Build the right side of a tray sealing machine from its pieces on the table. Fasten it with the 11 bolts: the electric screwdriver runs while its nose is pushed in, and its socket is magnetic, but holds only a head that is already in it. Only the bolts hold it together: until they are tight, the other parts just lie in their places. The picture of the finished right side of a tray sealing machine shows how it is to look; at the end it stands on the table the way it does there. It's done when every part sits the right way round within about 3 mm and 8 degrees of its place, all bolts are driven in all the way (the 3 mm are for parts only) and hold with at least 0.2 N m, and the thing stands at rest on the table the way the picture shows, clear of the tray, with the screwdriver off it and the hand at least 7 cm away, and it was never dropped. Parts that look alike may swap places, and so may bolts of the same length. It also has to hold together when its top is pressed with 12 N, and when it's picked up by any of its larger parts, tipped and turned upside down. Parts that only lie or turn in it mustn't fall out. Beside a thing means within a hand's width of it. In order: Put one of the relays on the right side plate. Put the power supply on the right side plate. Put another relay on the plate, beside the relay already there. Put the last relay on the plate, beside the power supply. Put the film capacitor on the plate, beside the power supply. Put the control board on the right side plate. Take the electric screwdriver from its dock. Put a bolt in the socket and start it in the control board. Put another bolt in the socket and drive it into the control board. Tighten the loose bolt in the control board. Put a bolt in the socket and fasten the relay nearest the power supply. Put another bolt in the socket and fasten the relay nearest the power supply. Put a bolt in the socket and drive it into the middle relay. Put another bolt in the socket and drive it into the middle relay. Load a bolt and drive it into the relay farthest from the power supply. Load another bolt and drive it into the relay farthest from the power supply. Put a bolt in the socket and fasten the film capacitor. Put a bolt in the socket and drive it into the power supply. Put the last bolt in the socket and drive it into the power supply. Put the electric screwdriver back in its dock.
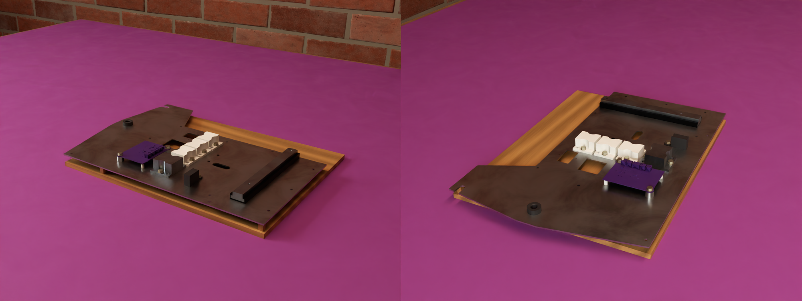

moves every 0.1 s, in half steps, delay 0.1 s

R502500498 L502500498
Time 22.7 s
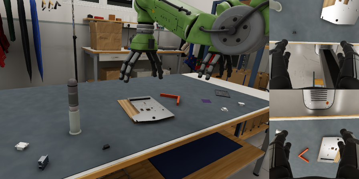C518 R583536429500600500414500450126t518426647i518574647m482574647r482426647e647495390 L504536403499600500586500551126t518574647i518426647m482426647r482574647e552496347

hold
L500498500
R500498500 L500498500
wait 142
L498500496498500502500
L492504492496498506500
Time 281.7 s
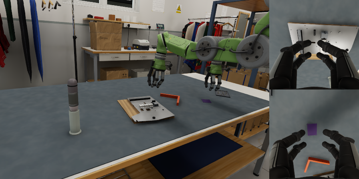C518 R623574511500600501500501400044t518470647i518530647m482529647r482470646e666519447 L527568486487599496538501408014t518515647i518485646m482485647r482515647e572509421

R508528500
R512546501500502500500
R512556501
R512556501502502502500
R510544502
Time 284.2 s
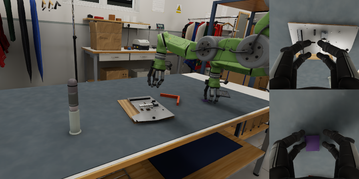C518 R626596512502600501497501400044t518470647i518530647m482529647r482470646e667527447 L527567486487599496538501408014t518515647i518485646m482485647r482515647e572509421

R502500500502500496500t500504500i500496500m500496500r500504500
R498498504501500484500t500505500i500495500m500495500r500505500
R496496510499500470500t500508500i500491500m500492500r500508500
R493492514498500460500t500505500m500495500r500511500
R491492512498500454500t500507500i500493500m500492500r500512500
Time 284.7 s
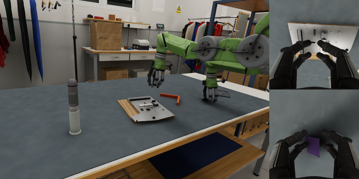C518 R626596513518598500497501400030t518477647i518523647m482523647r482476646e662525451 L527567486487599496538501408014t518515647i518485646m482485647r482515647e572509421

R490492508500500452500t500507500i500495500m500489500r500510500
R492492506500500454500t500505500i500495500m500495500r500499500
R492492504500500460500t500505500i500495500m500494500e428474545
R494494502501500470500t500505500i500495500m500495500 Le498498504
R498496500499500484500t500505500i500494500m500495500
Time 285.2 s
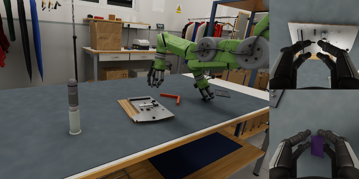C518 R624594516556583500497501400013t518486647i518515647m482514647r482482647e643516464 L527568486487599496538501407014t518515647i518485646m482485647r482515647e572510421

Rt500505500i500494500m500494500
Rt500505500i500494500m500494500
Rt500505500i500494500m500494500
Rt500501500i500498499m500498499r500502500
R502498498t500504498i500492497m500493497r500509498
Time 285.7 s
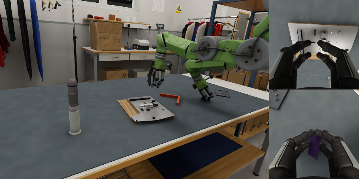C518 R624594516559581499497501400000t518494647i518508647m482505647r482481647e639515466 L527567486487599496538501408014t518515647i518485646m482485647r482515647e572509421

Rt500509496i500486494m500487494r500515496
Rt500512494i500483491m500484492r500517493
Rm500487493
Ri500484492 Lt500503501i500497502m500497501r500504501
Lt500517504i500483505m500483504r500517504
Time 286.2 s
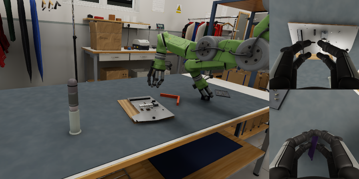C518 R624594516559581499497501400000t518495646i518505646m482500645r482487645e639515466 L527568486487599496538501408014t518515647i518485646m482485647r482515647e572509421

Lt500536505i500462505m500462505r500538505
Lt500545500i500451499m500450499r500549499
Lt500539495i500459495m500458495r500542495
Lt500523495
hold
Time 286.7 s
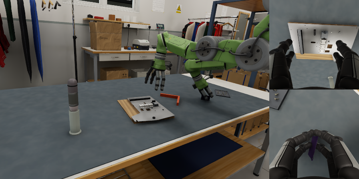C518 R624594516559581499497501400000t518495646i518506646m482500645r482487645e639515466 L527568486487599496538501408120t518568648i518432649m482432648r482568648e572509421

Lr500503499
hold
hold
hold
R502496498 L502496502500496502500t500494500i500505500m500506500r500495500
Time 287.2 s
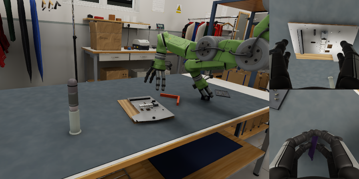C518 R624594516559581499497501400000t518495646i518506646m482500645r482487645e639515466 L527568486487599496538501408126t518574647i518427647m482426647r482574647e572509421

R502490498 L504490506502486502500t500488500i500511500m500511500r500489500
R502478498e506506494 L505480516508470502500i500511500m500512500r500489500
R500462496 L507468526514450503500t500492499i500510499m500511499r500489499
R496454496504502506500r500512495e511502487 L509456534518432503500t500494500i500511500m500511500r500489500
R490452494509506514500 L510446538522420503500t500495500i500511500m500512500r500489500
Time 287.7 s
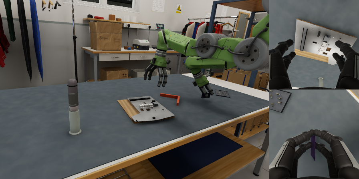C518 R624588516558581500498501400000t518495646i518506646m482500645r482488645e640515465 L528563491485599499563508423102t518560647i518441647m482442647r482559647e572506423

R480458491513512523500 L510440538526412501500t500494500i500512500m500512500r500488500e501476518
R465468488518520535500 L511440534526412499500t500493500i500511497m500512496r500489497
R455474486518524545500 L509440534526412497500t500492499i500511492m500512490r500488492e501480518
R449478486518528551500 L508440534526412495500t500492500i500513486m500513485r500487486
R445480488516530553500 L507444532526412493500t500491496i500512487m500511488r500488487e501474514
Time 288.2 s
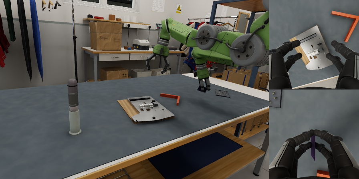C518 R614579513531595506479513403000t518495646i518506646m482500645r482488645e648516457 L530547502483598509598518497072t518549646i518461641m482463640r482539641e573499427

R445480488514530553500 L507444528528414493500t500491493i500509492m500503494r500491492e501484514
R445480486510530554500 L507456524526420491500t500491489i500503497m500503498r500497497
R443482484506530556500 L507474518522432491500t500488487i500502499m500503499r500498499
R441484487502528556500 L504496510516452493500t500490493m500501500
R441486487501528558500 L502518504510472498500t500498503i500506499m500504499r500494499
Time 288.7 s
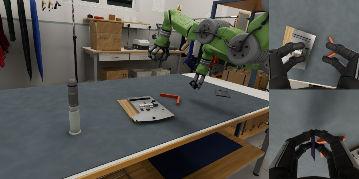C518 R597573510483598514448503415000t518495646i518506646m482500645r482488645e659522448 L531536509480596517575504566044t518532633i518471631m482471630r482529631e573493429

R439484489497528558500 L502526500504488498500t500500505i500510497m500509497r500490497
R437484489495526558500 L502522498502496500500t500495500i500513495m500515495r500487495
R435482487491524558500 L502514498t500492495i500510496m500511496
R437482487489522559500 Lt500494493i500505498m500505498r500496498
R437480487485520559500 Lt500502496i500489504m500489504r500511504
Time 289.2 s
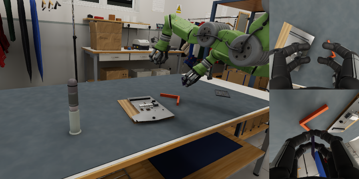C518 R578568507439577518436466431000t518495646i518506646m482500644r482488645e667529440 L531542510479596519569501572023t518524633i518485626m482485626r482515626e574496428

R435480487483518561500r500512495 Lt500504499
R433482487481516561500 Lr500510504
R433482487479512561500
R433482489479508561500 Lt500500501
R434480491477506559500 L500498498
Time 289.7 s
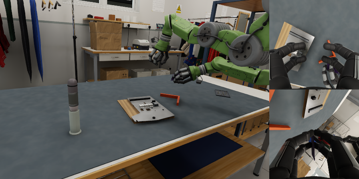C518 R559561504409538518458424450000t518495646i518506646m482500644r482488645e670536437 L531542510479596519569501572038t518528630i518473630m482473630r482527631e574496428

R436480493475502559500
R434480491475498559500
R438482493474496555500
R446482492478494549500
R458486494484496539500
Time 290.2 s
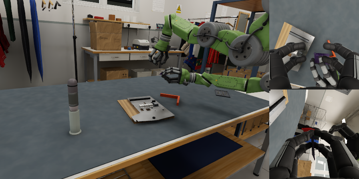C518 R542554503401491514504404472000t518495646i518506646m482500644r482488645e661544443 L531542510479596519569501572038t518527631i518473630m482473630r482527631e574496428

R474488495489496527500
R488492495493498514500
hold
R502498498500500502500
hold
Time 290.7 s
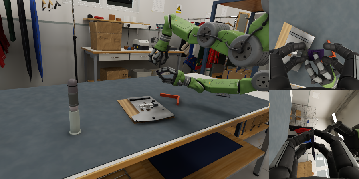C518 R536552502404476514521404480000t518495646i518506646m482500644r482488645e654544447 L531542510479596519569501572038t518527631i518473630m482473630r482527631e574496428

hold
hold
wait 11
R502496498
R500492494492504504500
R500490492484510509500
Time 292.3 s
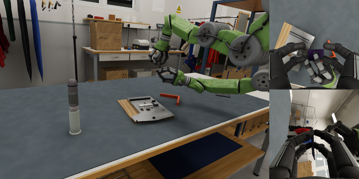C518 R536552502404476513521404480000t518495646i518506646m482500644r482488645e653543447 L531542510479596519569501572038t518527631i518473630m482473630r482527631e574496428

R500490490482512511500
R500488490484512511500
R500494494490508506500
hold
hold
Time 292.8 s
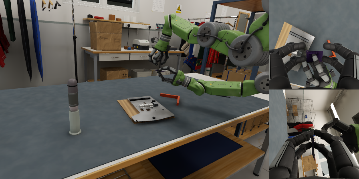C518 R536550500408471525527404490000t518495646i518506646m482500644r482488645e654545443 L531542510479596519569501572038t518527631i518473630m482473630r482527631e574496428

R502498498
hold
hold
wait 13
L502500498
L502504498500500502500
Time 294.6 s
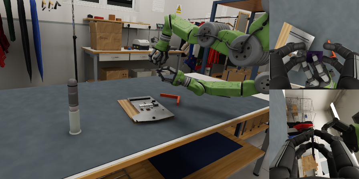C518 R536550500408471526527404490000t518495646i518506646m482500644r482488645e654545443 L531542510479596519569501572038t518527631i518473630m482473630r482527631e574496428

L504510498500500506500e504520500
Re496494502 L504518498500502510500
L504522498501502512500
L504522498503502514500
L506524496503502512500
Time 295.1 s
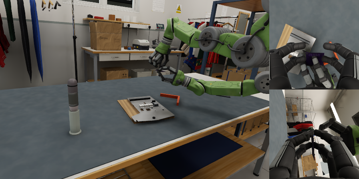C518 R536550500408471526527404490000t518495646i518506646m482500644r482488645e654545443 L531546510472594519570506571038t518527631i518473630m482473630r482527631e576500427

L504512498500502508500
L502506500
L500502500500500502500
hold
hold
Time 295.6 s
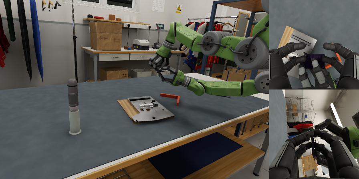C518 R536550501408471526527404490000t518495646i518506646m482500644r482488645e654545443 L531549510468593520570509571038t518527631i518473630m482473630r482527631e578504426

Lt500494500i500505501m500505501r500495500
Lt500488500i500510501m500510501r500489500
Lt500488499i500512500m500512500r500488500
L502498498i500511500m500502500r500495500
Lt500495500i500506500m500499499r500501499
Lt500507500i500501499m500505498r500495498
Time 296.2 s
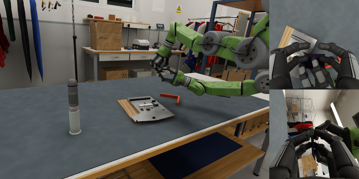C518 R536550500408471526527404490000t518495646i518506646m482500644r482488645e654545443 L531549510468593520570509571014t518515631i518485631m482478632r482522632e578504426

Lt500506498i500502497m500509496r500492496
Lt500504498
Li500503498m500509496r500491496
Lt500499500m500510496r500490496
hold
hold
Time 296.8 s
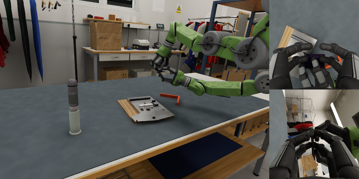C518 R536550500408471526527404490000t518495646i518506646m482500644r482488645e654545443 L531549510468593520570509571012t518518629i518490628m482478631r482522631e578504426

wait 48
Rt500509496i500486493m500491495r500511496
Rt500503498i500494497m500500499r500507499
Rt500496500i500503500m500508502r500502501
Rt500495500i500505500m500511502r500501501
Rm500510502r500501501
Rm500505501r500502501
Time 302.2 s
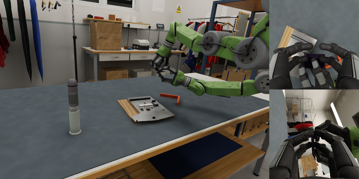C518 R536550500408471526527404490001t518491646i518508646m482506646r482487646e654545443 L531549510468593520570509571012t518518629i518490628m482478631r482522631e578504426

Rr500503500
hold
Rr500505499
hold
Rr500506499
Rr500506498
hold
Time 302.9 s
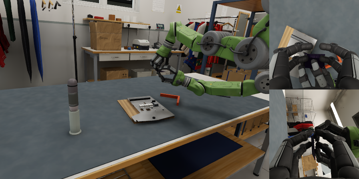C518 R536550500408471526527404490005t518489646i518511646m482511647r482487648e654545443 L531549510468593520570509571012t518518629i518490628m482478631r482522631e578504426

R502496498
R506496494r500506498
R511496487
R521498477r500506497
R531502473500500498500r500507497 L502502496
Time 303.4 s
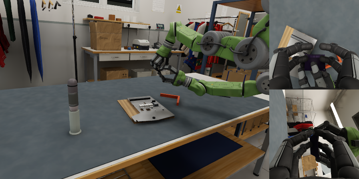C518 R538550498408471526527404490005t518489646i518511646m482511647r482490647e657546440 L531549510468593520570509571012t518518629i518490628m482478631r482522631e578504426

R541506480500500492500 L501504488500504500500
R548506496501500484500r500498501 L499510478500506498500
R555506520503502472500r500496502 L496524460500510496500
R560504541502502462500e536472490 L496534446498516494500
R563504557504502456500 L493546434498520492500e498544448
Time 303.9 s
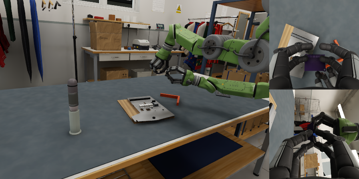C518 R550552499404486526511401489006t518489646i518511646m482511647r482491646e667548435 L531554503471593521575508566012t518518629i518490628m482478631r482522632e578507421

R563508567504500452500r500499500 L491552428498522492500
R563514571502498448500r500499500 L492562420498524492500
R565512575502498446500 L494558418498524492500
R563506575502498446500 L495556422498524492500
R563506571502496446500 L493558428498522492500
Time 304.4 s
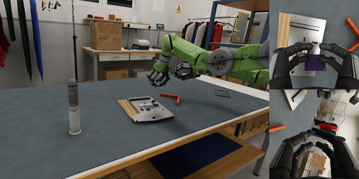C518 R568555520409534525462409485006t518489646i518511646m482511647r482489647e670532442 L529570481485596525589503546012t518518629i518490628m482478631r482522632e580521401

R567506561502492446500e482448555 L494558444500518494500
R570506551500490446500 L496558460500514494500e503526476
R580506533500490448500e490456540 L497552476
R589508516498490448500 L499546488e500520496
R592504504498488450500 L500528498
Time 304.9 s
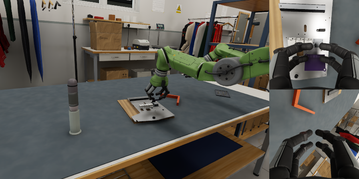C518 R587558532430569520428433480006t518489646i518511646m482511647r482489647e667523451 L528584472491596525593499536012t518518629i518490628m482478631r482522632e581526395

R594508496496486450500 L504520498
R594508494496484450500 L502504500
R594512492494482450500e495466520
R594512496492482450500 Le498502502
R590512500490482452500 L500500500
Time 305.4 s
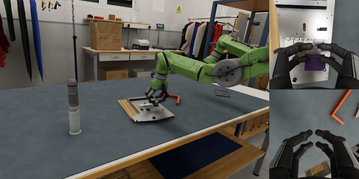C518 R615562532466594511409470471006t518489646i518511646m482511647r482489647e668516455 L528587472491596525593499537012t518518629i518490628m482478631r482522632e581527395

R582514498490484456500 L502502498
R572504499490486464500
R552502496493490474500e495478516
R532502497495492484500
R514502495498494492500
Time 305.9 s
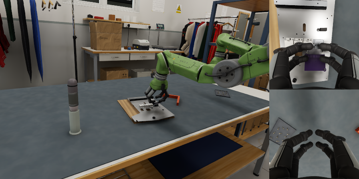C518 R635565532497600502407498463006t518489646i518511646m482511647r482489647e667510461 L528587472491596525593499537012t518518629i518490628m482478631r482522632e581527395

hold
R498498498
hold
hold
hold
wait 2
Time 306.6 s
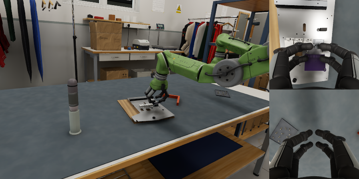C518 R636565532499600501408500461006t518489646i518511646m482511647r482489647e667510461 L528588472491596525593499537012t518518629i518490628m482478631r482522632e581527395

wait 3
L502498498504502502500
L502498496508502504500
L502498494514500505500
L502498496522500509500
L504498494531500513500
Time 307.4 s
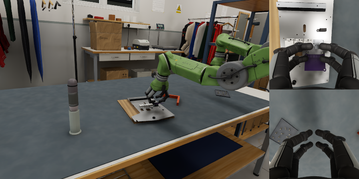C518 R636565532499600501408500461006t518489646i518511646m482511647r482489647e667510461 L529587472487593535593499536012t518518629i518490628m482478631r482522632e585529389

L504498492539500514500
L504498492537502514500
L504498492533502515500
L504498494523500511500
L502500494514498505500
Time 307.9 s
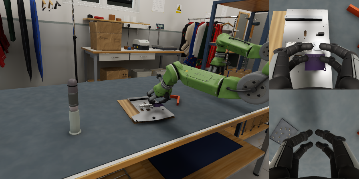C518 R636565532499600501408500461006t518489646i518511646m482511647r482489647e667510461 L529587471478578559594500535012t518518629i518490628m482479631r482521631e593534378

L500498498508500504500
hold
L502498498
hold
hold
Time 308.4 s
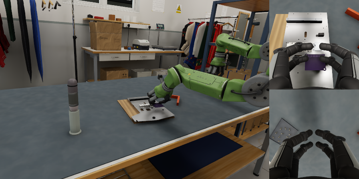C518 R636565532499600501408500461006t518489646i518511646m482511647r482489647e667510461 L529586470476574563594501535012t518518629i518490628m482479631r482521631e596535375

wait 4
L500500500
L500506500498500498500
L500512500496502494500
L498514500496502494500
L498512500496502496500
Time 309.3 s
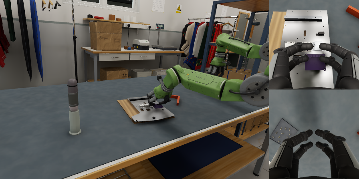C518 R636565532499600501408500461006t518489646i518511646m482511647r482489647e667510461 L529588471478576561594499534012t518518629i518490628m482479631r482521631e595535376

L500508500
hold
hold
hold
hold
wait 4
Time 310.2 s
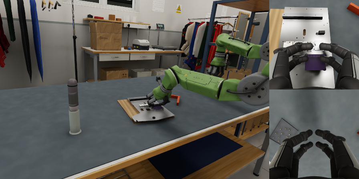C518 R636565532499600501408500461006t518489646i518511646m482511647r482489647e667510461 L529590471480577560594499533012t518518629i518490628m482479631r482521631e594535377

hold
L502502498498500504500
L502504498496500506500
hold
Lm500509496r500491496
Lt500502500i500496501m500506497r500495497
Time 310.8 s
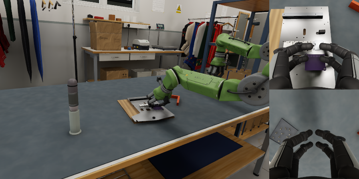C518 R636565532499600501408500461006t518489646i518511646m482511647r482489647e667510461 L529591471478578559594502533012t518518629i518490628m482479631r482521631e594535377

Lt500505501i500489502m500500498r500500498
Lt500507501i500486502m500496499r500504499
Lt500505501i500489502m500495500r500504500
hold
Lm500498500
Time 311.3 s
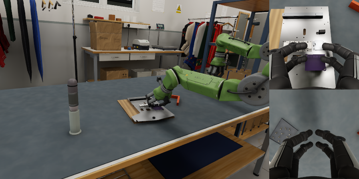C518 R636565532499600501408500461006t518489646i518511646m482511647r482489647e667510461 L529591471478578559594502533032t518525630i518476630m482475631r482524631e594535377

hold
Li500499500
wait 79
L500494498
L502490498498500500500
L502482500492500498500
L500472502486500495500
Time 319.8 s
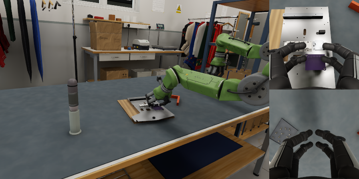C518 R636565532499600501408500461006t518489646i518511646m482511647r482489647e667510461 L529590471478578558594502533035t518525630i518474631m482474630r482525631e594535377

L498464504476500491500
L498464504469500487500
L496466504467500487500
L498472502467500489500
L500480500476500491500
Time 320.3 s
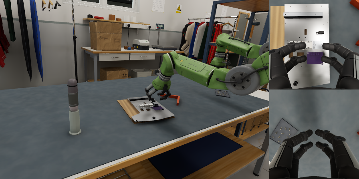C518 R636565532499600501408500461006t518489646i518511646m482511647r482489647e667510461 L529582471485590540594501533035t518525630i518474631m482474630r482525631e586529387

L502486498486500495500
hold
hold
hold
hold
